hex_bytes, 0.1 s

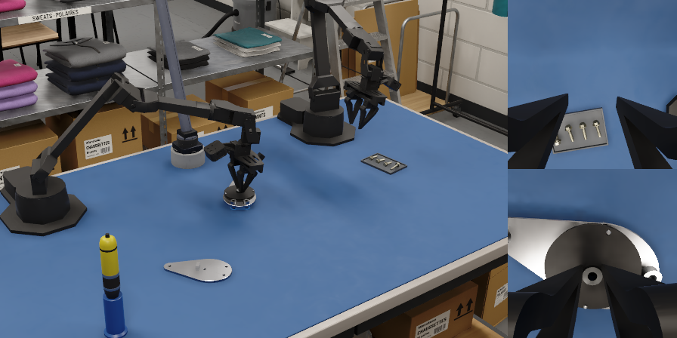R -27 981 1831, -10 99 -3, 51 3 -86, 15. L 304 872 2027, -16 98 -10, -48 1 88, 40. Camera 1016, 0 45 89, 100 -1 0

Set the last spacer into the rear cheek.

8027EA7FF8127F98018A3800800800800800800635
